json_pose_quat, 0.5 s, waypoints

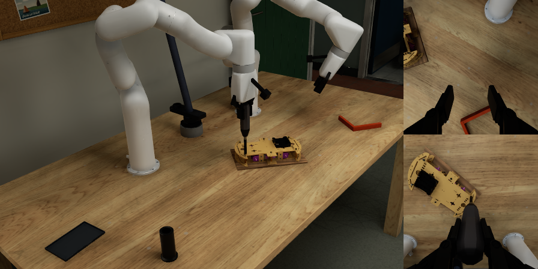R 362 -82 224, 0 1 -100, -3 -100 -1, 33. L 400 381 190, -39 -22 -89, -49 87 0, 60. Camera 1227 -1187 815, -63 64 -44, 73 68 -6
{"right": {"position": [0.362, -0.082, 0.224], "rotation": [0.003, -1.000, 0.014, 0.000], "gripper": 0.033}, "left": {"position": [0.400, 0.381, 0.190], "rotation": [0.223, 0.249, -0.941, 0.060], "gripper": 0.060}}

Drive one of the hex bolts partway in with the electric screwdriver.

{"right": {"position": [0.361, -0.082, 0.223], "gripper": 0.000}}
